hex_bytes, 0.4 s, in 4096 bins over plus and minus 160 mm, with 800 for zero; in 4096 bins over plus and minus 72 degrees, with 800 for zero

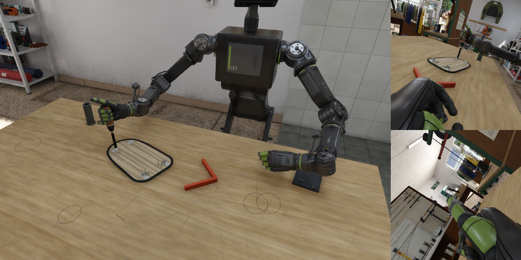R -369 518 914, -13 -16 -98, -99 -5 14, 0, tips 66 95 80, 21 32 67, 5 29 60, -11 27 59, -29 44 74. L 273 651 842, -32 53 79, 95 22 23, 4, tips 18 -33 107, 18 -60 108, 6 -44 74, -10 -40 66, -21 -39 60. Base. Camera 728, 0 54 84, 100 0 0

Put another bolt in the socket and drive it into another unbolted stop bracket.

7C47FE7E08018157F4FFF80080080080080080080080080080080080080080080077E91D72078A72F838F72800800800800800800800800800800800800800800800800800800
